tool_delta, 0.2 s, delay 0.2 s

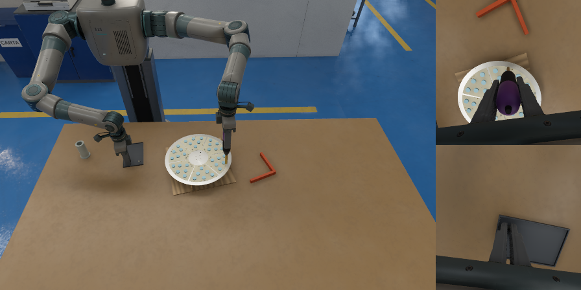R -434 1094 892, 1 100 0, -23 0 97, 6. L 34 908 846, -1 100 0, 11 0 -99, 35. Base. Camera 1109, 0 74 67, 100 0 0

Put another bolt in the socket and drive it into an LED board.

R502513501500500500499 L500500506500500500465 B500500500
